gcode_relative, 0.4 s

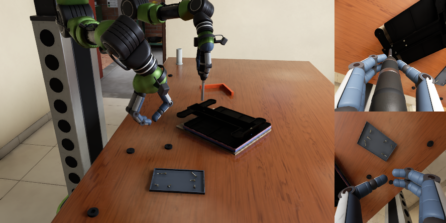R 372 -392 172, -2 -5 -100, -65 -76 5, 9, tips 0 -14 130, 12 13 131, -12 13 131. L 450 10 193, 0 1 -100, 42 -91 -1, 20, tips 0 20 145, 12 -16 146, -12 -18 146. Base. Camera 600 -1011 511, -25 87 -42, 96 27 -2

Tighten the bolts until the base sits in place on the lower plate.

T1 G91 G1 X0.0 Y0.0 Z0.0 A0.0 B0.0 C0.0 S9.5
T2 G91 G1 X0.0 Y0.0 Z0.0 A0.0 B0.0 C0.0 S5.2
